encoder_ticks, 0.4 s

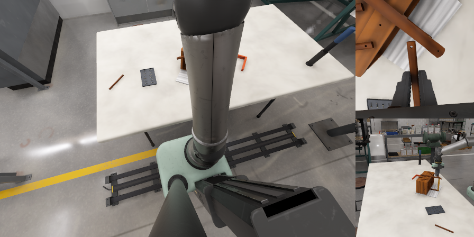R joints -25 17 -44 102 13 66 -118, 496 -90 210, 0 0 -100, -100 -10 0, 11. Torso joints 399. Base. Camera -11 134 627, 39 -11 -91, -28 -96 0
1759,2240,1546,3208,2194,2801,702,11,399,0,0,2048

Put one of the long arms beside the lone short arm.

1907,2325,1541,3094,2248,2857,544,10,399,0,0,2048
